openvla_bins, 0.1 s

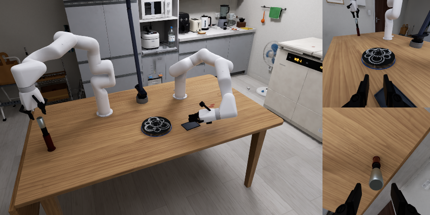R -700 33 1209, 4 85 52, -59 44 -68, 60. L 207 70 1417, -95 18 27, 14 -52 84, 30. Camera 902, -3 -86 -52

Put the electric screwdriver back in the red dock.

128 124 126 128 128 128 173 128 128 128 128 128 128 86
